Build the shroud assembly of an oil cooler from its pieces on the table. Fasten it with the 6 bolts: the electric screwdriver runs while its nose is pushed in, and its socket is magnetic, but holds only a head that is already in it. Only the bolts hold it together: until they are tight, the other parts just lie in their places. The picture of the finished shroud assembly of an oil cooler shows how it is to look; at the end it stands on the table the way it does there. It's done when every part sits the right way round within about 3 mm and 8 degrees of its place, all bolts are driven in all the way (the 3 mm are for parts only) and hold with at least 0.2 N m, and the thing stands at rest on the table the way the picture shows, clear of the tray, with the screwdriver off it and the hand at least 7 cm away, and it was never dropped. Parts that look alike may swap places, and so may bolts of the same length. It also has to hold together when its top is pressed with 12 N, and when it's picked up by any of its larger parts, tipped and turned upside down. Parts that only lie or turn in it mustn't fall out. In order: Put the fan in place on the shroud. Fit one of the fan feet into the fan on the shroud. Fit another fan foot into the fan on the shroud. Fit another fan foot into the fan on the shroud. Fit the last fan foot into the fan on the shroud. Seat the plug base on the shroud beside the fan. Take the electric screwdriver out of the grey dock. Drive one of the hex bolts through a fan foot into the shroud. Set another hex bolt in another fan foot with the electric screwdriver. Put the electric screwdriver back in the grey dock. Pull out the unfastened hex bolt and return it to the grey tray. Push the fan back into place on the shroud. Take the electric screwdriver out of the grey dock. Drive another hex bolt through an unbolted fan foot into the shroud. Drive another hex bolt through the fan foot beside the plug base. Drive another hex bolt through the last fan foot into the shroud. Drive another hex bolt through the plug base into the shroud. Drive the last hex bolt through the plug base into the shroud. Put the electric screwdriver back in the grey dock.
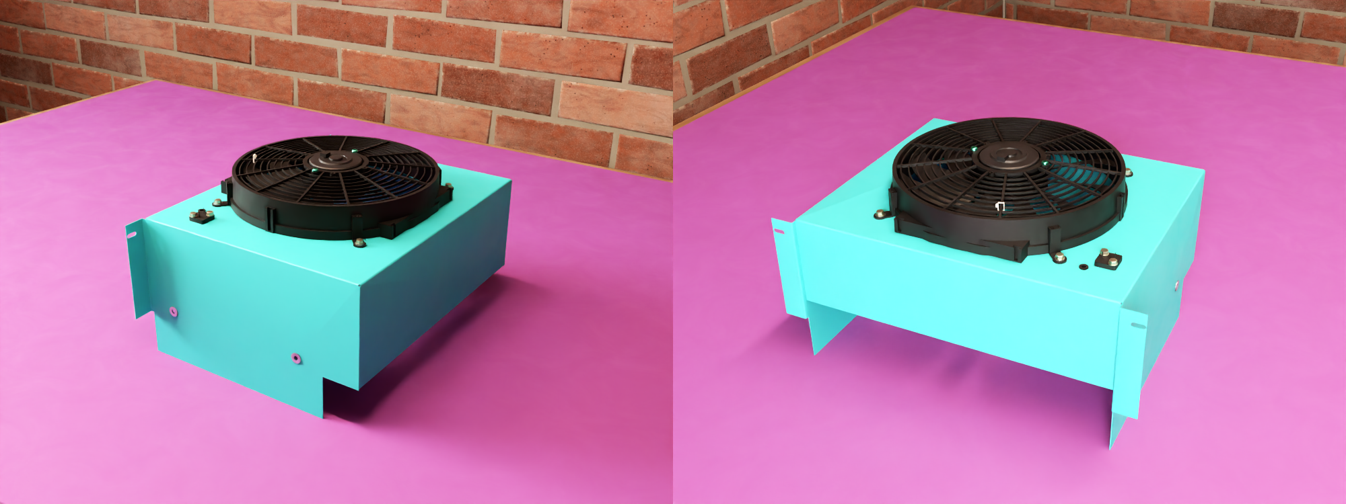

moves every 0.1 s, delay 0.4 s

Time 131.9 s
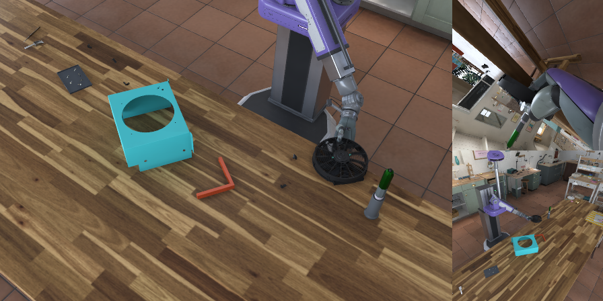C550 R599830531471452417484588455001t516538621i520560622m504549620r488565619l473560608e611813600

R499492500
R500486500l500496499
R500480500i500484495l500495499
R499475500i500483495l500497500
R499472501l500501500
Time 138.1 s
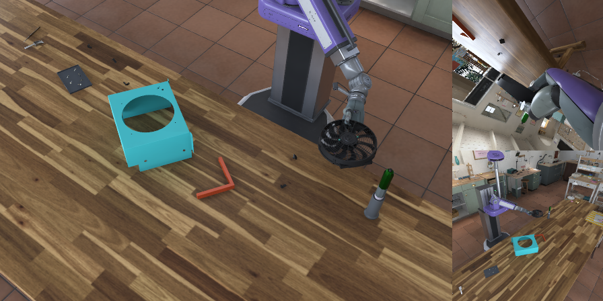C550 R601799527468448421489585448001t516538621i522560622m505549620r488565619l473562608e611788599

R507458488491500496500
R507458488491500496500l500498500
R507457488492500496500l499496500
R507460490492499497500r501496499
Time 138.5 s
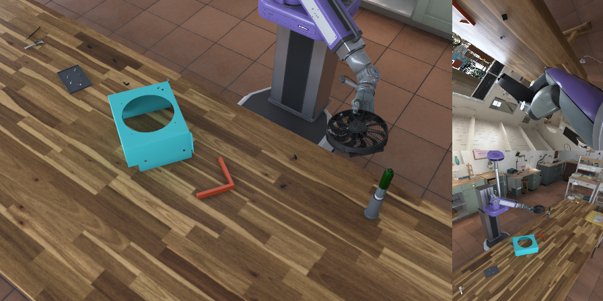C550 R604781523464443427494580440001t516539621i520560622m505549620r488565619l473562608e614777595

R505468492493499498500l500496499
R503478495495500498500l501495499
R501489498t500522489l501496499
Rl500499500
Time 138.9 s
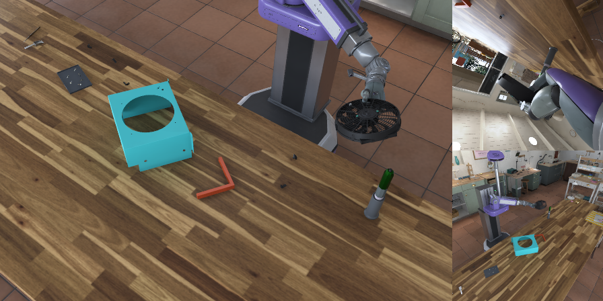C550 R607764518460438433498574432001t516539621i520560622m505549620r488564618l472561608e617766590

hold
hold
Rt500522490l501497500
Rr500496499 B501501500
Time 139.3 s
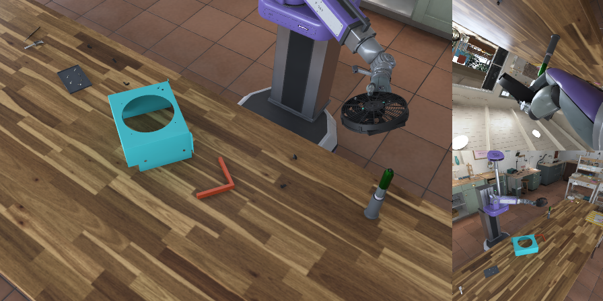C550 R608758516459436435500571430001t516539621i520560622m505549620r488564618l473560608e618763588

Rl501496499 B505510500
Rl500495499 B512523500
Rl500496499 B519535500
R500500497l500499500 B522539500
B520536500
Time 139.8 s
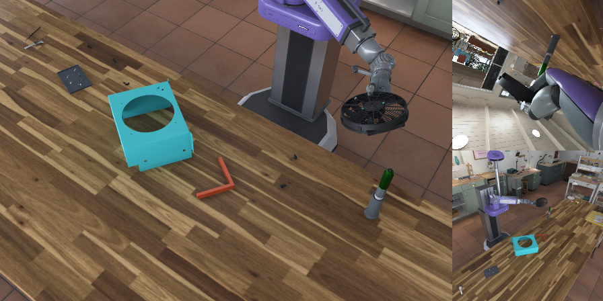C550 R608758516459436435500571430001t516538621i520560622m505549620r488564618l473560608e619763586

B513525500
Rl500497499 B506511500
Rl500496499
Rt499522489l500497500
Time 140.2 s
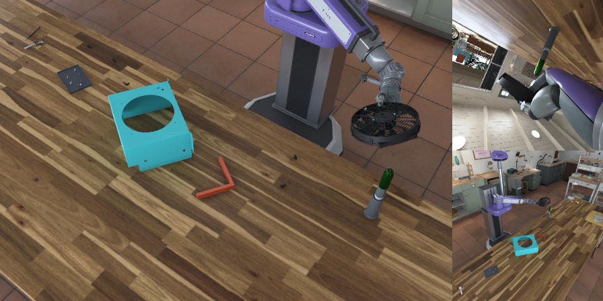C550 R615759500459436435500572430001t516538622i520560622m505549620r488564619l473560608e626763570

Rl501500500
Rl500499500
Rl500495499
Rt500521490
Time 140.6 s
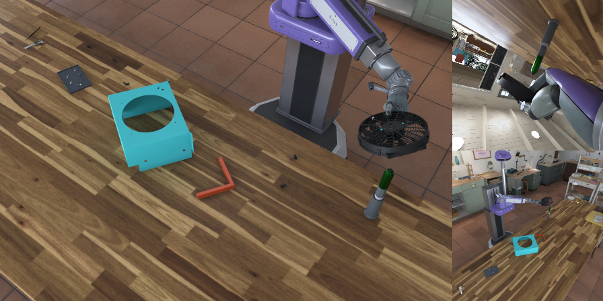C550 R617758496459436435500571430001t516539622i520560622m505549620r488564619l473559607e627763568

Rl500497499
Rl500499500
Rl501500500
hold
